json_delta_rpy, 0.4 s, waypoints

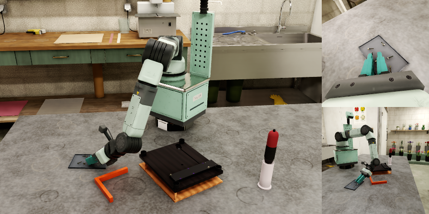R 509 -25 28, 14 -81 -57, -98 -18 1, 14. Camera 1141 840 712, -71 -58 -40, -63 78 0

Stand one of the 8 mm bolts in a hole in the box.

{"arm": {"position": {"x": 0.6, "y": 1.2, "z": -6.6}, "rotation": {"roll": 0.1, "pitch": -0.1, "yaw": 0.1}, "grip": 0.00}}
